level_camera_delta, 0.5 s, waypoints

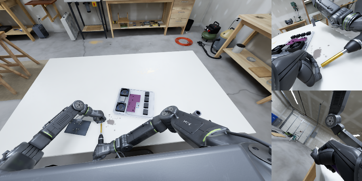R -231 677 16, -61 74 -28, -76 -65 -6, 0, tips 32 55 86, 17 32 58, 5 29 60, -7 24 58, -18 24 58. L -242 697 222, 12 92 -37, -94 0 -33, 0, tips 16 -34 89, 16 -45 91, 5 -37 55, -8 -35 49, -18 -34 44. Base. Head -6 54. Camera 1453, 0 81 59, 100 0 0

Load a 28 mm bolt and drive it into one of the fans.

R500505500501500500500t497504497i500505488m500509484r499511487l500510478 L500503499500500500500t500497500i500503498m500500500r500500500l500500500 B500500500 E500500
